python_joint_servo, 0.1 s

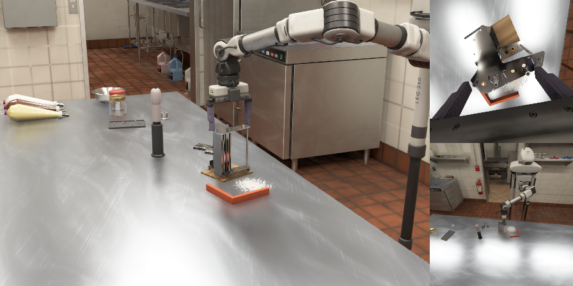R joints -14 108 112 83 68 74 -156, 772 -228 171, -2 4 -100, -100 -7 2, 110. Torso joints 675. Base. Camera 1420 1350 648, -34 -89 -30, -93 36 -1
arm.servo_j([-0.241, 1.893, 1.961, 1.444, 1.182, 1.299, -2.717])
arm.gripper.move(0.110)
torso.move(0.675)
base.move(0.000, 0.000, 0.000)

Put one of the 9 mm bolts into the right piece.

arm.servo_j([-0.271, 1.931, 1.926, 1.450, 1.152, 1.325, -2.686])
